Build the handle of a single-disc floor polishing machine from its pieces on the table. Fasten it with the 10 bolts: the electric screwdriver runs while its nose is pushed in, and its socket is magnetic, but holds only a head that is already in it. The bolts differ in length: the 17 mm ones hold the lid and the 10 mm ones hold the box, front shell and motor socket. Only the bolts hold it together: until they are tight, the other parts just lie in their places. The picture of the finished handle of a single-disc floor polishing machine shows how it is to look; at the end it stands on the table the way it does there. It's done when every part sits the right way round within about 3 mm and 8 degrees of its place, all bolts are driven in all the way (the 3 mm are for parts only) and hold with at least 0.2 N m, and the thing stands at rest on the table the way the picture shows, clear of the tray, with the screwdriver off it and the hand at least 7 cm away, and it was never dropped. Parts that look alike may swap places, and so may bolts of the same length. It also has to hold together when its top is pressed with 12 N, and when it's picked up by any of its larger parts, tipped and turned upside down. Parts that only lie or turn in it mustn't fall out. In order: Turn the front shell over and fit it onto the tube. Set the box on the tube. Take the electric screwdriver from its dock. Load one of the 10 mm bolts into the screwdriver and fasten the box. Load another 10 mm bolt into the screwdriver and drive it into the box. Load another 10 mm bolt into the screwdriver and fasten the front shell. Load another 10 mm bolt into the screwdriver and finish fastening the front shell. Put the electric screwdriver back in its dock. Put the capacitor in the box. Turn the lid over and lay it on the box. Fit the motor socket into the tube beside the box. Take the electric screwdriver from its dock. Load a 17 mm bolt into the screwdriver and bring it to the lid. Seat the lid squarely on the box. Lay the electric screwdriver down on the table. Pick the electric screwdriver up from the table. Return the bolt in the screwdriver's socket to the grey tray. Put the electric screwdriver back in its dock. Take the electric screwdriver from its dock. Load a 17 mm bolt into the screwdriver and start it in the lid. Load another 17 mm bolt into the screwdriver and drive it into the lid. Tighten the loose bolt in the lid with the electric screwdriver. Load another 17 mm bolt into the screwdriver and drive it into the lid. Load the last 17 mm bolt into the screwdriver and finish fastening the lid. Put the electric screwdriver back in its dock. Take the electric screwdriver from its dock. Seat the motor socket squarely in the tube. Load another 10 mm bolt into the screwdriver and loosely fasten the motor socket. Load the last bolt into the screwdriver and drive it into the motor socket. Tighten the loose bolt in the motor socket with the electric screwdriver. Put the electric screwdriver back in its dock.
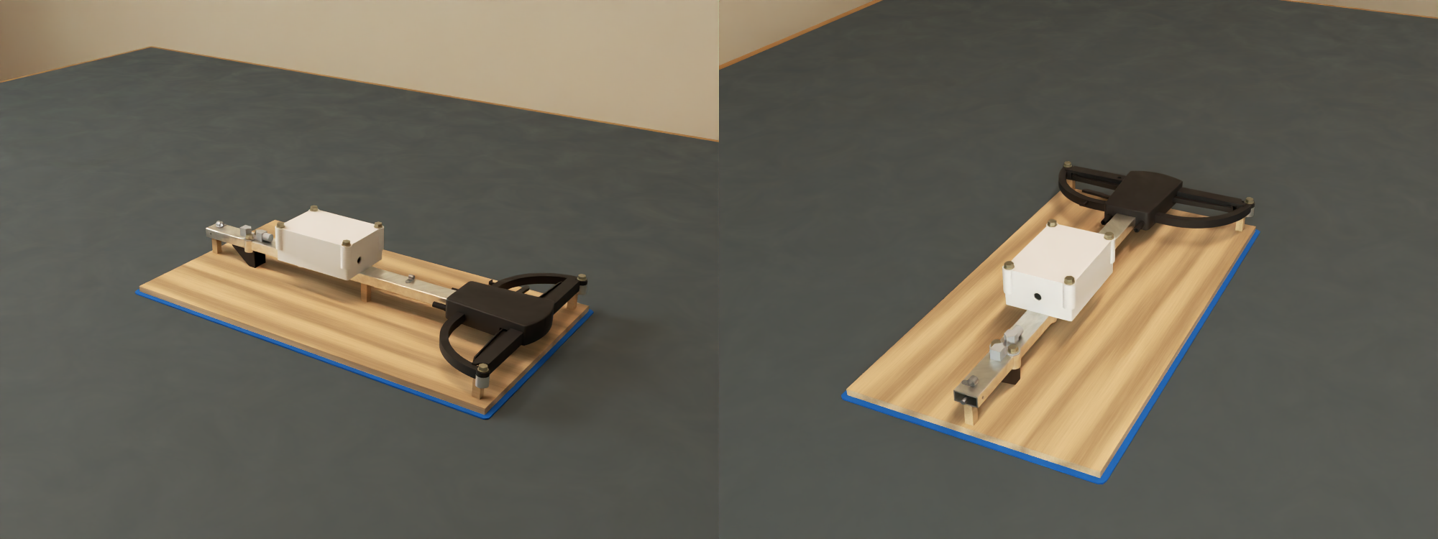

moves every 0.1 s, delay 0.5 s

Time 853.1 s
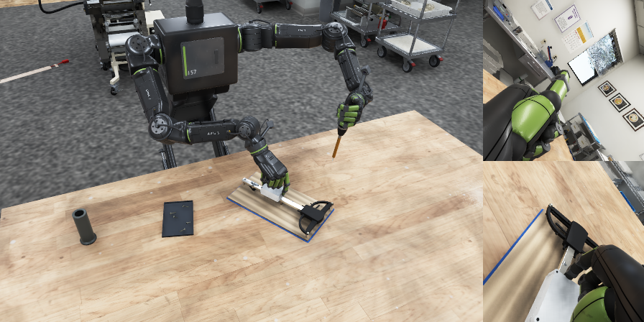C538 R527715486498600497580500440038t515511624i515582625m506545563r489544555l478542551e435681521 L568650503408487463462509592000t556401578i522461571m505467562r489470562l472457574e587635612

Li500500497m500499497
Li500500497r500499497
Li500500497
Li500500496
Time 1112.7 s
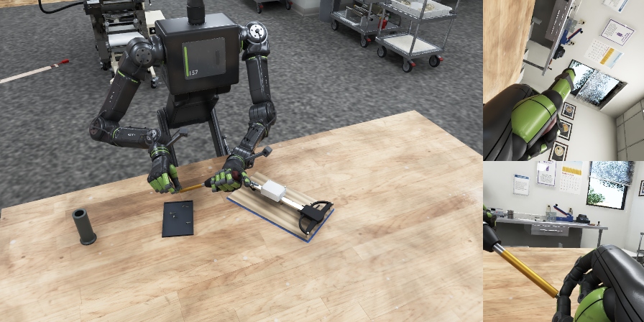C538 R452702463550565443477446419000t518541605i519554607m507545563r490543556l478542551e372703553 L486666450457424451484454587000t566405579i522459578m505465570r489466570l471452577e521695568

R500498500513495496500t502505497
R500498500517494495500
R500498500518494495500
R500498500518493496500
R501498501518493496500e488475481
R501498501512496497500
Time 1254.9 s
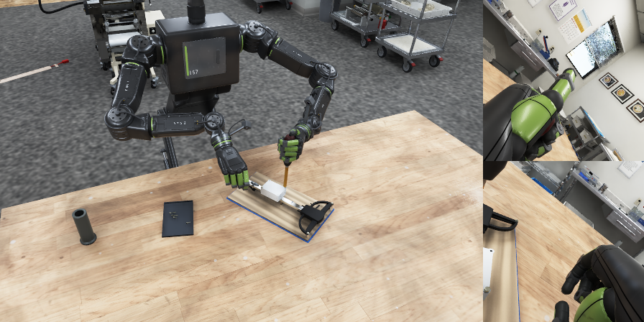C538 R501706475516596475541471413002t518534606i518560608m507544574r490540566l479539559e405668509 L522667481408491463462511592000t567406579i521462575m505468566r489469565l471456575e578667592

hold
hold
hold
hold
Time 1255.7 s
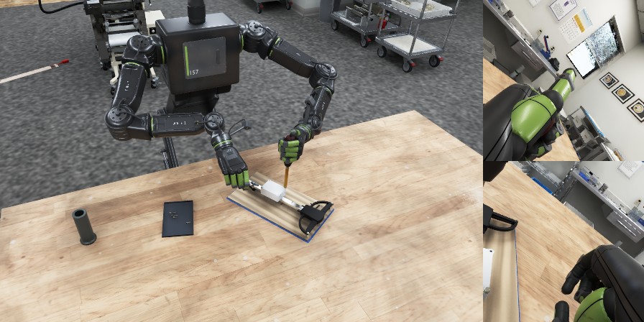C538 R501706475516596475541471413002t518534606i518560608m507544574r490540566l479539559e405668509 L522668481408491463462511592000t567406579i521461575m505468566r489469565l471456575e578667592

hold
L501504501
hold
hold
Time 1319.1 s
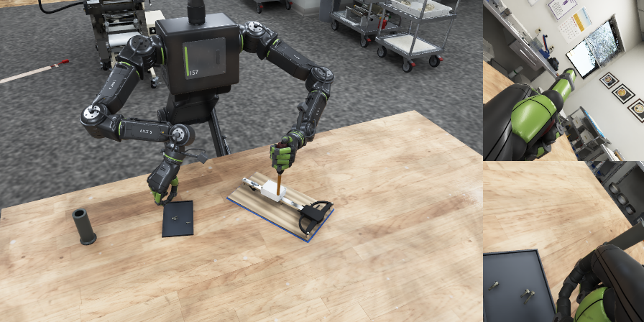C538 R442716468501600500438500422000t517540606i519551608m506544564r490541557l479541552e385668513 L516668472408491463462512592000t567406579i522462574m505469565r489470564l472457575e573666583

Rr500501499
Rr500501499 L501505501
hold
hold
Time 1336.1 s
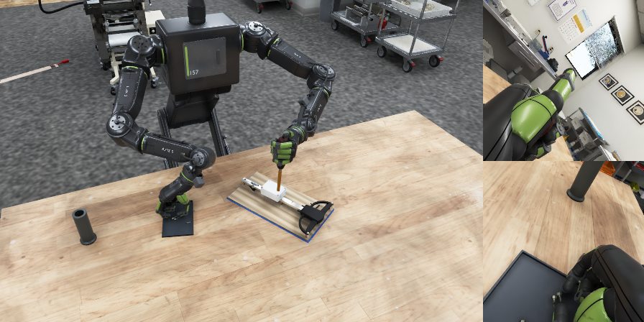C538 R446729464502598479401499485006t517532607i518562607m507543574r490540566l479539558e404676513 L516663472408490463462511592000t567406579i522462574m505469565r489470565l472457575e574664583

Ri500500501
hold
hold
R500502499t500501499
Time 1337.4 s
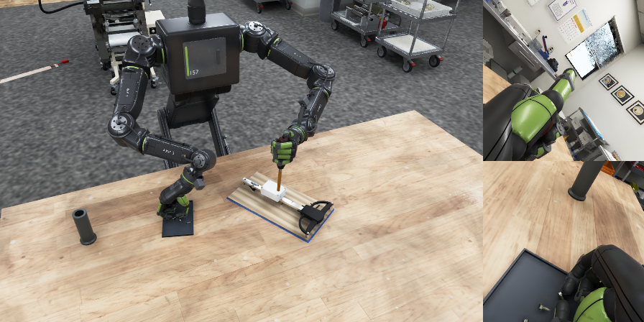C538 R447730464502598479401499485000t518537604i519557606m507544571r490540563l479539557e404677513 L516663472408490463462511592000t567406579i522462574m505469565r489470565l472457575e574664583

R500499500t500499500
R500501500t499497502i499503502m500500505r500500504l500499504
R500501501t500499501i500500501m500500508r500500507l500499506
Rt500503500i500498500m500500504r500501504l500500502
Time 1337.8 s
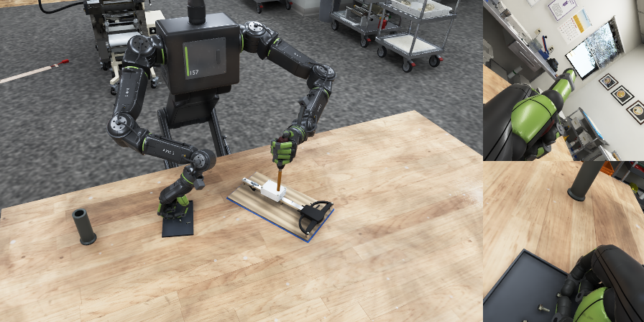C538 R447730464502598479401499485000t518540604i519555606m507544567r490540560l479540555e404677513 L516663472408490463462511592000t567406579i522462574m505469565r489470565l472457575e574664583

Rt500504499i501496499m500500497r500501498l501501498
R499501501t500504498i501496498m500500497r500500497
Rt500503499i501497499m500500497r500500497l501501498
Rm500500497r500500497l500500498
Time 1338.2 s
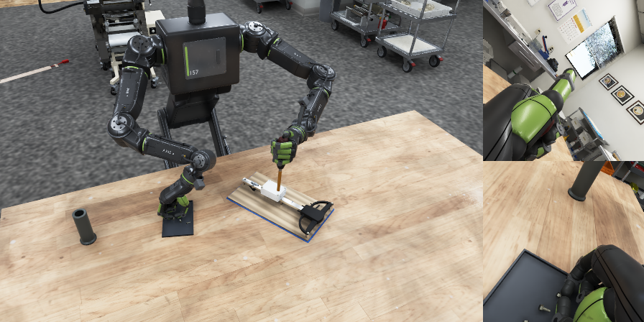C538 R447730464502598479401499485000t518539605i519556606m507543569r490540561l479539556e405677513 L516663472408490463462511592000t567406579i522462574m505469565r489470565l472457575e574664583

Rt500504499i500496499l500500498
R499499501m500500497r500501497l500500498
R499498501m500500497l500501498
R499496501t500503499i500497499m500501498
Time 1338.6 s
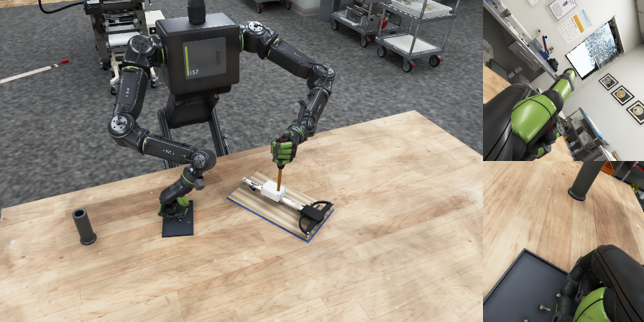C538 R447730464502598479401499485000t518541604i519554606m507543569r490541561l479540555e404677513 L516663472408490463462511592000t567406579i522462574m505469565r489470565l472457575e574664583

R499494501r499501499l500501499
R499491501t501505498i501496498
R500490502i501495497
R500493501r500501499
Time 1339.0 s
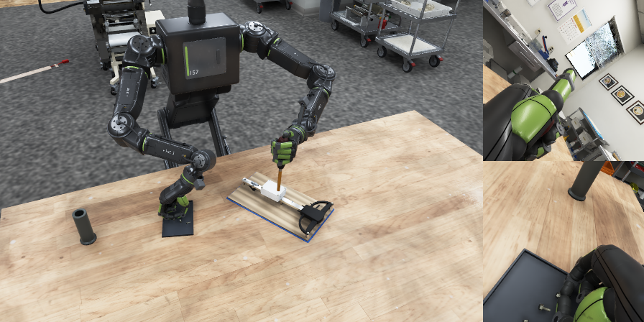C538 R447730464502598479401499485000t518541605i519554607m507543564r490541558l479540552e404677513 L516663472408490463462511592000t567406579i522462574m505469565r489470565l472457575e574664583

Rm500501499
hold
hold
hold
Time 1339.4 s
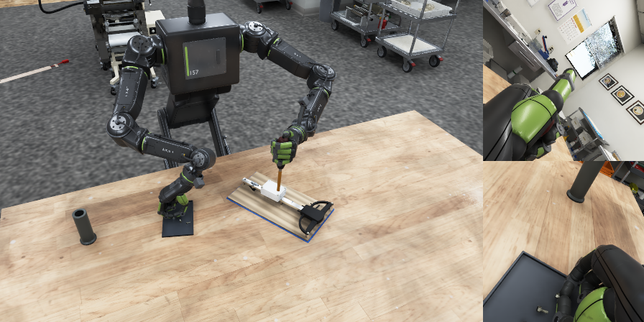C538 R446728464502598479401499485000t518541605i519554607m507544564r490542557l478541552e404676512 L516663472408490463462511592000t567406579i522462574m505469565r489470565l472457575e574664583

hold
hold
Rt501505497
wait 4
R499496501 L498499500500500501500
R499491501500499499500e498491496 L496499498501499503500
R503484496500496497500 L492500496503498507500
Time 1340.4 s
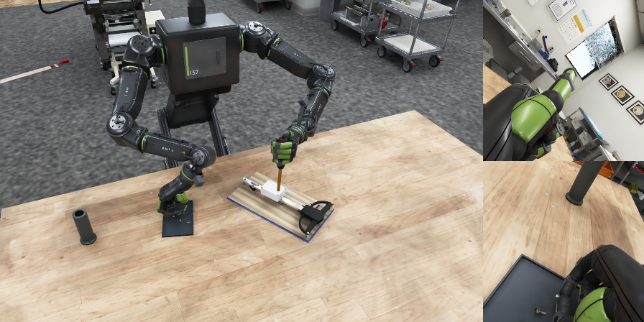C538 R447727464502598479401499485000t518541605i519554607m507545563r490543556l478541551e404676512 L516663472408490463462511592000t567406579i522462574m505469565r489470565l472457575e574664583

R509476488499493495500 L487500493504498512500
R516473479497487493500 L483503490505497515500
R522473469495482490500e497482493 L481502487505497517500
R524475465492477489500 L481503487505497518500
R523477466489475489500 L480503487505497519500
R518482472486474491500 L479503487505498519500
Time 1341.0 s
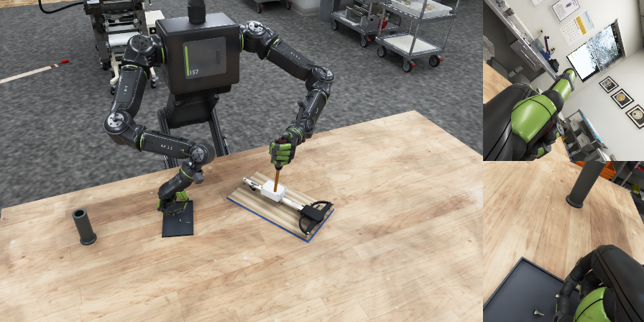C538 R448722463505598479402501481000t518541605i519554607m507545563r490543556l478541551e403671511 L514663471409483461460505591000t567406579i522462574m505469565r489470565l472457575e571669582

R510487480482474493500 L479502487505499519500
R501494493479474496500 L480502487504500519500
R492501506478476499500e456505515 L481502488504500519500
R485505518476478502500 L481501488503500519500
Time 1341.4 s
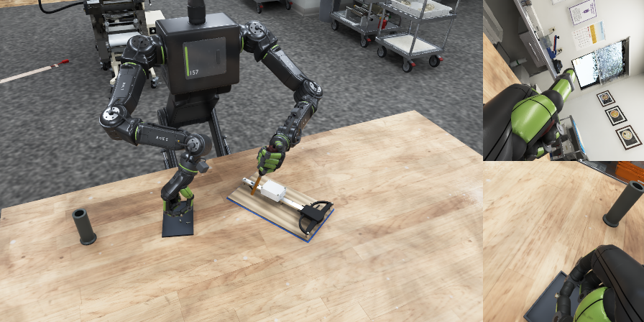C538 R458711449525594475412511454000t518541606i519554607m507545563r490543556l478541551e400665508 L507664464418464456457488589000t567406579i522462574m505469565r489470564l472457575e558684578

R480506529475479505500 L481502487503501520500
R478503538475481508500 L481502487502501519500
R478495542476483509500e458498526 L482501488502502518500
R483489539479486508500 L485501491501502515500
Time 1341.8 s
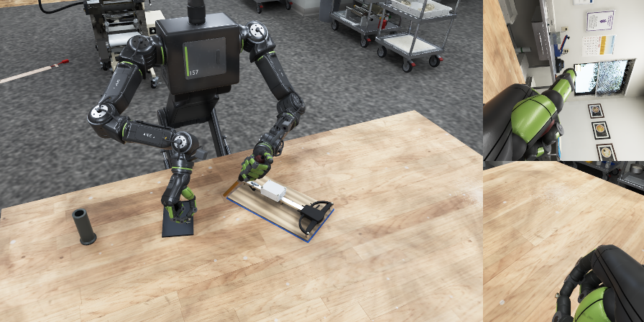C538 R461707442545582464440497420000t518541606i519554607m507545563r490543556l478541551e385666512 L498665457434443452464469588000t567406579i522462574m505469565r489470564l472457575e543691573

R491488531484490507500 L490499493501501510500
R499489519490494504500i501496498 L495499496501500506500
R504491508495498502500
R505495503
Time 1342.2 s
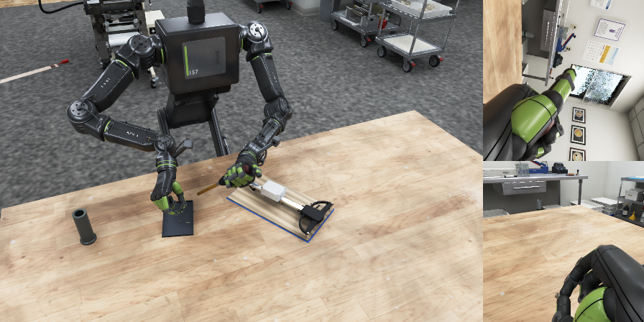C538 R453708454549572451463466413000t518541606i519553607m507545563r490543556l478541551e366667523 L491666452449429451474459587000t567406579i522462574m505469565r489470564l472457575e531690567

Rt500506497 L501498501501500500500
hold
hold
hold
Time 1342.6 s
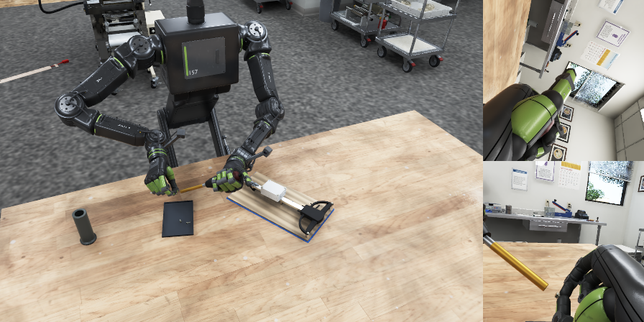C538 R450703464550566443478447418000t518541606i519553607m507545563r490543556l478541551e360666527 L487666449458423452481455587000t567406579i522462574m505469565r489470564l472457575e527689564

hold
hold
hold
hold
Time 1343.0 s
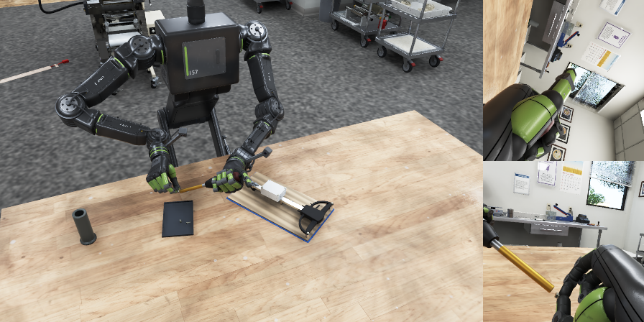C538 R451703464549566443478446419000t518541606i519553607m507545563r490543556l478541551e360666527 L487666449458423451481454587000t567406579i522462574m505469565r489470564l472457575e527689564

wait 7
Rt501506497
hold
hold
hold
hold
hold
hold
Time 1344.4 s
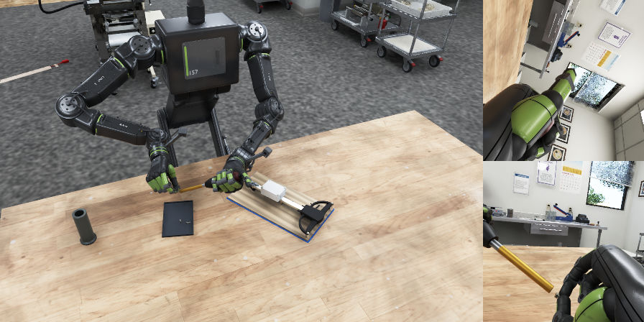C538 R451703464549566443478446419000t518542606i519553607m507545563r490543556l478541551e360666527 L487666449458423451481454587000t567406579i522462574m505469565r489470564l472457575e527689564

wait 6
R501498501
R502497500
R504496500t501506496
R504496501
R503496501
R502497500
R502498500
hold
R501497500
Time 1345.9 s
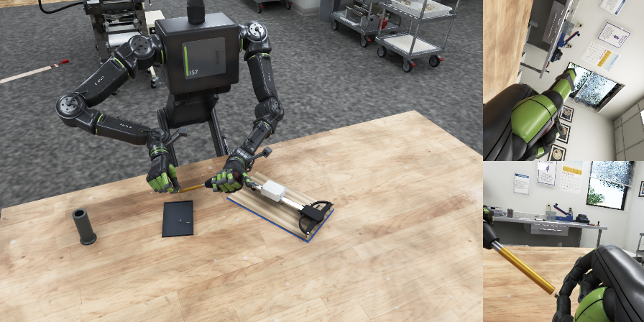C538 R452702464549566443478446419000t518542606i519553607m507545563r490543556l478541551e361667526 L487666449458424451481454587000t567406579i522462574m505469565r489470564l472457575e527689564

R500497499
R499497499
R500497500t502506496
R500497500
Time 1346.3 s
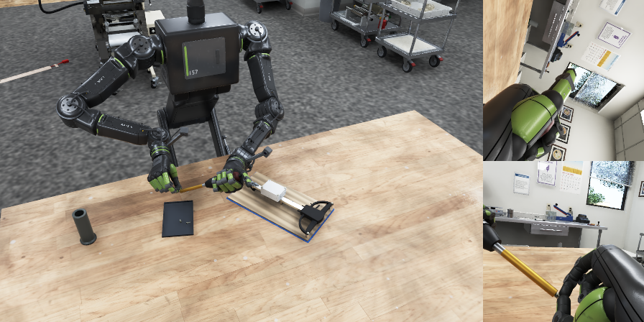C538 R452702464549566443478446419000t518542606i519553607m507545563r490543556l478541551e362667526 L487666449458424451481454587000t567406579i522462574m505469565r489470564l472457575e527689564

L500499502
Ri500496498
hold
hold
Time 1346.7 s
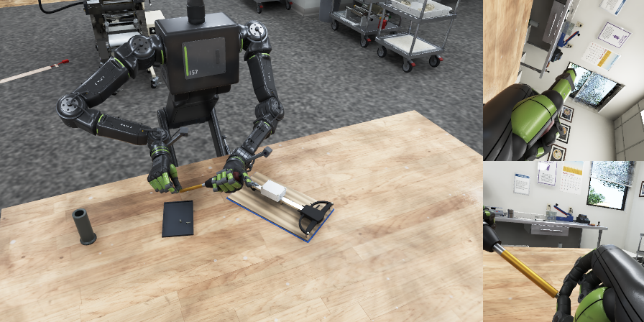C538 R452702463549566443478446419000t518541606i519553607m507545563r490543556l478541551e361666526 L487666449458423451481454587000t567406579i522462574m505469565r489470564l472457575e527689564

R500499501
R500500501504498499500
R501500501511496497500
R501499501516494495500
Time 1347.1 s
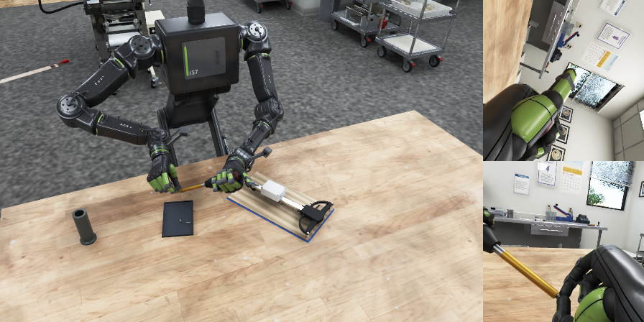C538 R452701463549566443478446419000t518541606i519553607m507545563r490543556l478541551e361666526 L487666449459423451481454587000t567406579i522462574m505469565r489470564l472457575e526689564

R500498501518494495500e491480500
R500498500518494496500
R501498500518493496500
R501498501515495496500
hold
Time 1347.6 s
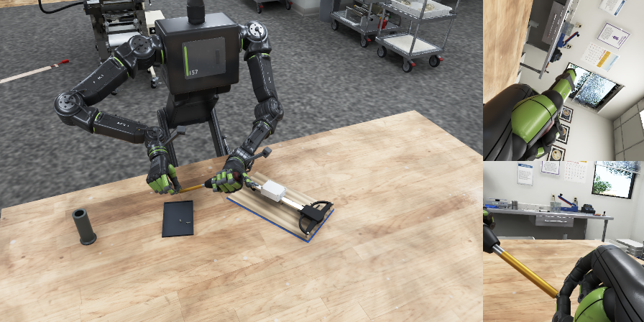C538 R452702463555571455480459411000t518541606i519553607m507545563r490543556l478541551e359663526 L487666449459423451481454587000t567406579i522462574m505469565r489470564l472457575e526689564

hold
hold
hold
R501499501498502501500
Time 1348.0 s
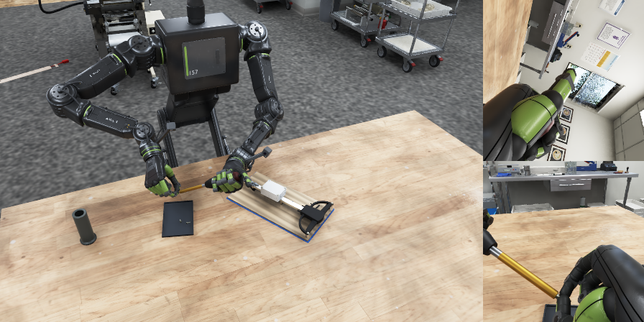C538 R453702464562575479486484402000t518541606i519553607m507545563r490543556l478541551e356656526 L487666449458423451481455587000t567406579i522462574m505469565r489470564l472457575e527689564

R501499502493507502500i501497499
R502499503489513503500t502505497
R502499504486516503500
R503499504485516502500
R503499503486514502500
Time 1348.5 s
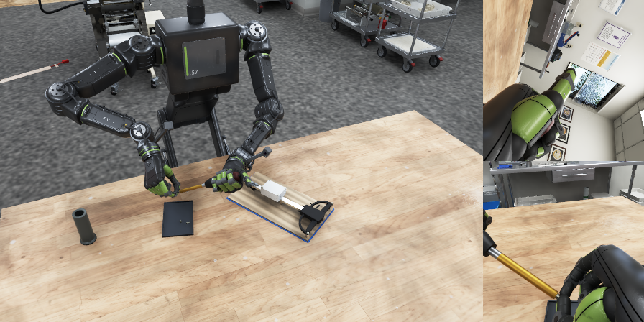C538 R453702464562575479486485402000t518541606i519553607m507545563r490543556l478541551e357656526 L487666449458423451481455587000t567406579i522462574m505469565r489470564l472457575e527689564

R502499503489510502500i500497498
R500500502493505501500e508507497 L500498501500500501500
R498501502
R496501502t501504497
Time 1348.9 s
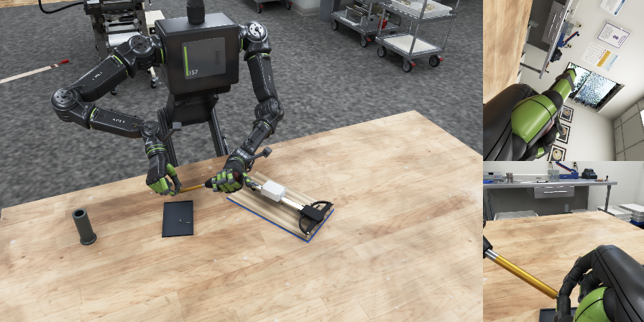C538 R453702464554572456470468410000t518542606i520553608m507545563r490543556l478541551e362664524 L487666449458424451481455587000t567406579i522462574m505469565r489470564l472457575e527689564

hold
R498501502
Lr500498496
hold
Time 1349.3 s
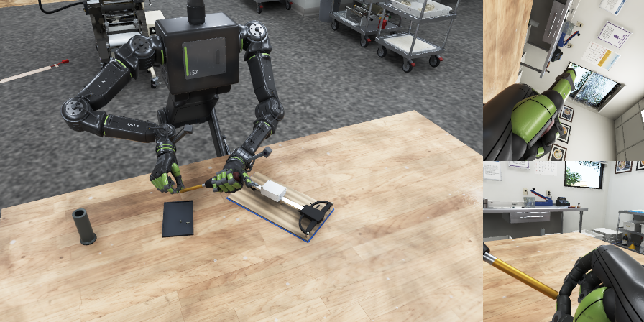C538 R453702464547566441460456419000t519541606i519554608m507545563r490543556l478541551e366668523 L487666449458423451481455587000t567406579i522462574m505469565r489470564l472457575e527689564

R500499501
hold
hold
hold
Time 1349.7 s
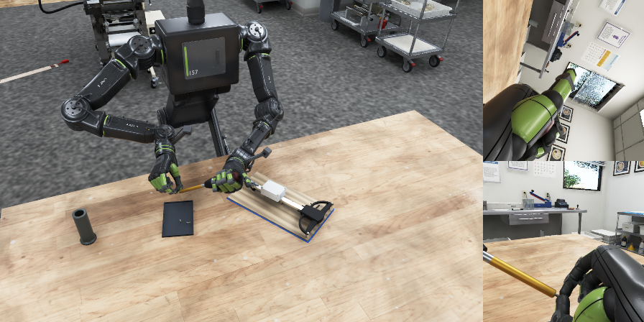C538 R451703464546566441460456419000t519541606i519554608m507545563r490543556l478541551e365668523 L487666449459423451481455587000t567406579i522462574m505469565r489470564l472457575e526689564

hold
hold
Rt500504498
hold
hold
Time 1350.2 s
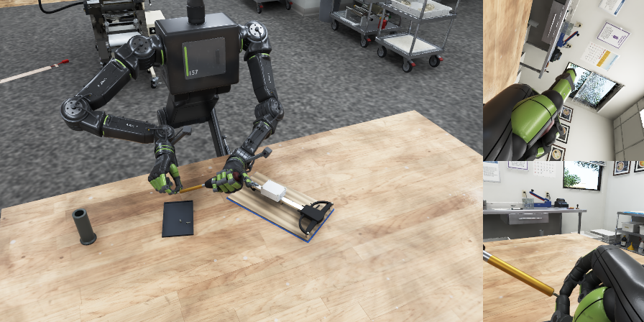C538 R451703464546566441460456419000t519541606i519554608m507545563r490543556l478541551e365668523 L487666449458423451481455587000t567406579i522462574m505469565r489470564l472457575e527689564

hold
hold
Rt499504498
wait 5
Rt500504497
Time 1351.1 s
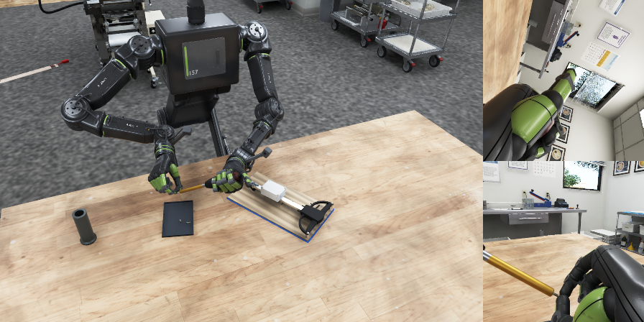C538 R451703464546566441460456419000t518541606i519554607m507545563r490543556l478541551e365668523 L487666449458423451481455587000t567406579i522462574m505469565r489470564l472457575e527689564

hold
hold
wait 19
Rt500505497
hold
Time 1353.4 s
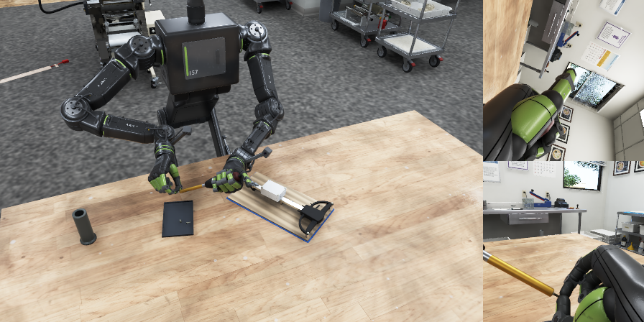C538 R451703464546566441460456419000t518541606i519554607m507545563r490543556l478541551e365668523 L487666449458423451481455587000t567406579i522462574m505469565r489470564l472457575e527689564

hold
hold
hold
Rt501505497
hold
hold
hold
Ri500497499
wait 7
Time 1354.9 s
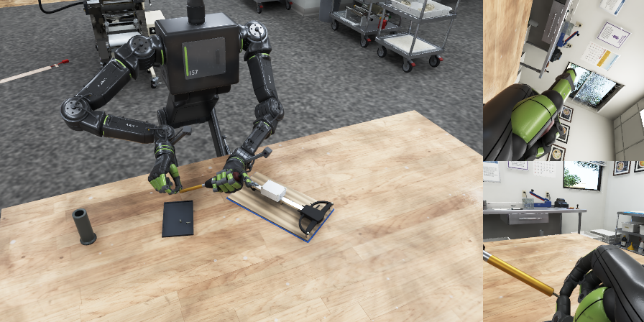C538 R451703464546566441460456419000t518541606i519554607m507545563r490543556l478541551e365668523 L487666449458423451481455587000t567406579i522462574m505469565r489470564l472457575e527689564

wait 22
Rt500503498i500498500 Le503496498
Rt500501500i500499500
R500499501t500498500i500502500 L502497501
R499500501t500496500i499504500 L504496501e504495498
Rt500495500i499505500 L505495501
R499499501m500499502r500499502l500499502 L506494502501500499500
R500499502m500499506 L507494506500500496500
R502499503500500501500m500498507r500498506l500498505 L511494512500499491500
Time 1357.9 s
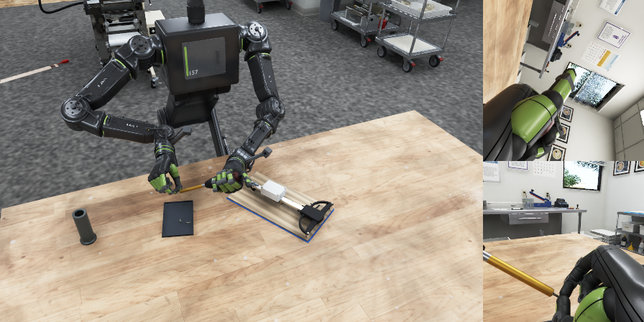C538 R451703464546566441460456419000t518541606i519553608m507545563r490543556l478541551e365668523 L487666449458423451481455587000t567406579i522462574m505469565r489470564l472457575e528688564

R508499505501498504500t499499500m499499507r500499504l500499503 L513495519499498487500
R519499507501495507500m499500505 L515493524498498483500
R528499509501493510500r500500502l501500502 L515492527498499481500
R534500511502491512500m500500502e523501485 L515492529497499480500m500498495
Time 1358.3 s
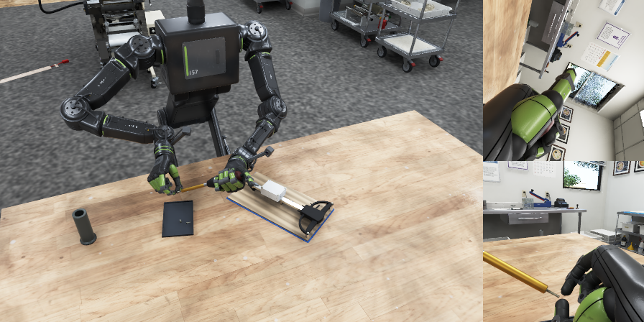C538 R451704464546566441460456419000t518536606i518558608m507545564r490542557l478541552e365668524 L489665449457424451481454587000t567406579i522462574m505469565r489470564l472457575e531688564

R536499512502490513500m500500502r500500502 L514493529497499480500
R536499513502489513500r500500502l500500502 L514493528496500480500i500500496
R536499513503489513500r500500502e527496486 L514492527496500480500
R536499512503488513500 L514492527495501481500r500498496
